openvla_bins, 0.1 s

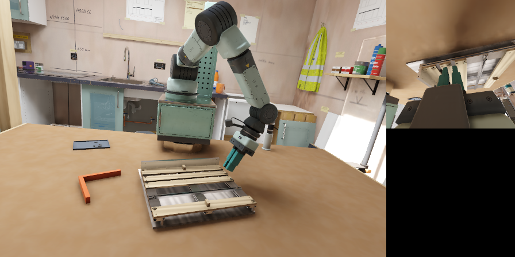R 128 134 796, -51 85 11, 29 29 -91, 11. Camera 1160, 11 -96 -27

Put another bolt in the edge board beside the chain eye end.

113 127 119 126 134 131 30
